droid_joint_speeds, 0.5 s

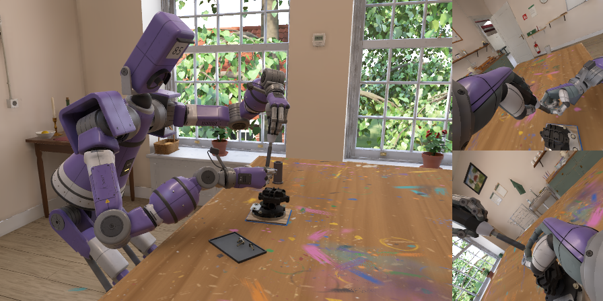R joints 57 29 -38 119 15 -33 109, 554 34 931, 26 96 -10, 97 -26 1, 0, tips 18 39 106, 19 54 107, 6 45 62, -10 43 56. L joints 113 38 -48 92 97 -76 -6, 561 64 1053, 0 -27 -96, -49 84 -23, 21, tips 16 -30 123, 24 -67 125, 7 -65 124, -10 -43 56. Torso joints 317. Base. Camera 816 -1068 1256, -34 91 -22, 94 34 -1

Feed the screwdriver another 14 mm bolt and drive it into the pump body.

[0.00, 0.00, 0.00, 0.00, 0.00, 0.00, 0.00, 1.00, -0.001, 0.002, 0.000, 0.000, 0.000, 0.000, 0.000, 0.000, 0.000, 0.000, 0.000, 0.000, 0.00, 0.00, 0.00, 0.00, 0.00, 0.00, 0.00, 0.94, 0.000, 0.000, 0.000, 0.000, 0.002, 0.000, -0.001, 0.000, 0.002, 0.000, 0.000, 0.000, 0.000, 0.000, 0.000, 0.000]
